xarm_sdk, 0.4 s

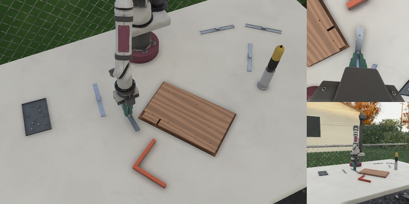R 317 -183 51, -1 0 -100, 6 -100 0, 7. Camera 942 -367 1071, -51 23 -83, 42 91 0
arm.set_servo_cartesian([317.4, -182.8, 50.5, 179.9, 0.3, 3.3])
arm.set_gripper_position(72)

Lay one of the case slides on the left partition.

arm.set_servo_cartesian([334.2, -139.0, 55.6, 180.0, 0.3, 34.3])
arm.set_gripper_position(0)
